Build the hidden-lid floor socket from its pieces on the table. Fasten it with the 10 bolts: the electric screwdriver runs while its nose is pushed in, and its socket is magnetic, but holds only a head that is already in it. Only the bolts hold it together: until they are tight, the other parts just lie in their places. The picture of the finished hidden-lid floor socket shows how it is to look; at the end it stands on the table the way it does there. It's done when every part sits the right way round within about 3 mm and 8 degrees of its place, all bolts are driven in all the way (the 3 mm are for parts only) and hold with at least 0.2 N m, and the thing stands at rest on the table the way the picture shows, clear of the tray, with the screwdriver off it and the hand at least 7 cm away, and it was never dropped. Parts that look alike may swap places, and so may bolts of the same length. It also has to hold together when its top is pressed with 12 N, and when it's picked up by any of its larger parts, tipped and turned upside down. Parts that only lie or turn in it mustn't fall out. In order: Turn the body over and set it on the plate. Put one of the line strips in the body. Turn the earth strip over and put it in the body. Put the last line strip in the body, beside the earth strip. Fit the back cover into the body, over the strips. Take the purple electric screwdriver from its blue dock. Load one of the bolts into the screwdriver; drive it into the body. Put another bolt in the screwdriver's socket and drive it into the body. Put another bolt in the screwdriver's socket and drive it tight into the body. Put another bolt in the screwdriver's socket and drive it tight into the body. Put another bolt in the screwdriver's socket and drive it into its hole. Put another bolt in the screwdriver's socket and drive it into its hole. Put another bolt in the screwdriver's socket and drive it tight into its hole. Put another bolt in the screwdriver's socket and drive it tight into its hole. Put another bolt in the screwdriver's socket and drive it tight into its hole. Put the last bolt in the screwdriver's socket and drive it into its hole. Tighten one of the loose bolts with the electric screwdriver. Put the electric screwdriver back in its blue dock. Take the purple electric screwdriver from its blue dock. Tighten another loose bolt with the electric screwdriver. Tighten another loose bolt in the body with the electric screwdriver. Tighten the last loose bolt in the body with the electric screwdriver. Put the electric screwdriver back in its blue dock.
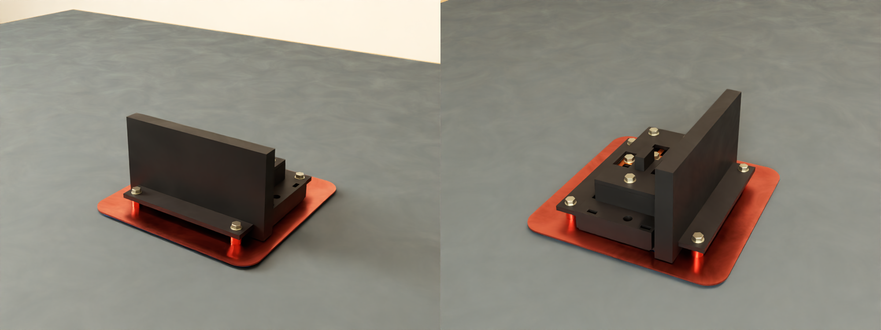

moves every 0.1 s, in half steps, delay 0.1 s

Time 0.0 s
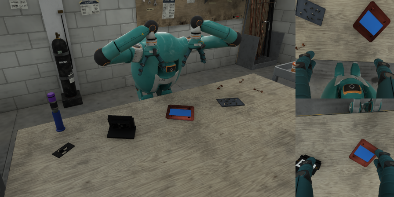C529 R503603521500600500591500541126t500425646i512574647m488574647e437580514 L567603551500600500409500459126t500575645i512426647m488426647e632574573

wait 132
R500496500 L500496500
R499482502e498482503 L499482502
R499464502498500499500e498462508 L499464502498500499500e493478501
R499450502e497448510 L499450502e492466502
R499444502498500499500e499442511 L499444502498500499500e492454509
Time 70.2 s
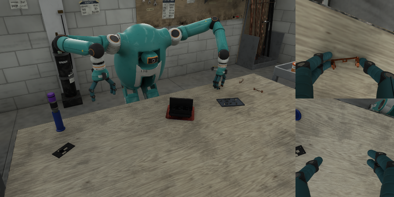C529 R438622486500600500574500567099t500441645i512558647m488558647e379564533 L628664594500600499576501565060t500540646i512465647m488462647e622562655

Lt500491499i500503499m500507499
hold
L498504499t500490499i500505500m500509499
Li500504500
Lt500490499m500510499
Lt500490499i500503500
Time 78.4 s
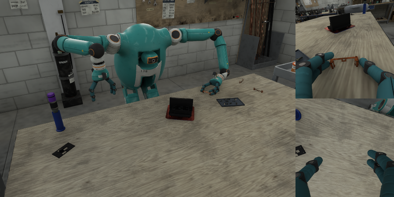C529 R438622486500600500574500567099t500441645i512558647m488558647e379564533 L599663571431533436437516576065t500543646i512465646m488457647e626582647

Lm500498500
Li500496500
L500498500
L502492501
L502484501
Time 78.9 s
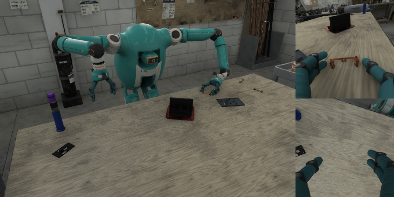C529 R438622486500600500574500567099t500441645i512558647m488558647e379564533 L599663571431533436437516576077t500548646i512454647m488453647e626582647

L500474500
L500466500499502497500t500495500i500505500m500504500
L499464502496504491500
L500466500491508483500t500489500i500511500m500510500
L500474500486514472500t500490500i500510500m500511500
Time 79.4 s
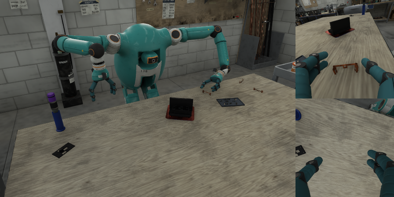C529 R438622486500600500574500567099t500441645i512558647m488558647e379564533 L599656571431535437439519577072t500545646i512456647m488455647e626575650

L501482498481520460500t500496500i500503500m500503500
L499490497476526452500t500488498i500510499m500509499
L498494499473530446500t500480495i500516497m500515497
L499496497474534444500t500477494i500519496m500519496
L501496498476536445500t500505501i500497500m500499500
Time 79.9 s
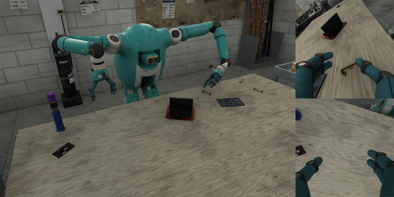C529 R438622486500600500574500567099t500441645i512558647m488558647e379564533 L599652571436552443475556579035t500525643i512473645m488471646e624566654

L498496499478538446500i500490502
L497496501478542449500
L497496498480544450500m500495501
L498498496480546450500
L498498496484548452500
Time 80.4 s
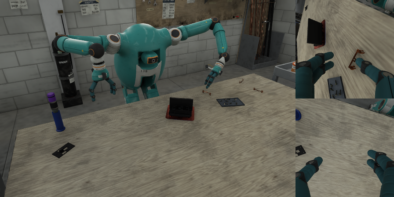C529 R438622486500600500574500567099t500441645i512558647m488558647e379564533 L599651570448571453537568563049t500533645i512467647m488467646e622562655

L498496499484550454500
L498496499486552455500
L498498499490554457500
L498498499491556458500
L498498499492556461500
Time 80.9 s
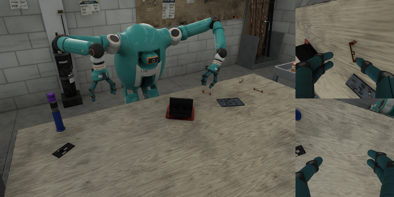C529 R438622486500600500574500567099t500441645i512558647m488558647e379564533 L599651570460584465582551528050t500534645i512467647m488467647e623561654

L498498499496558463500
L498498499497560464500
L498498499499562465500
L499496497503562467500
L498496496503562470500e507512467
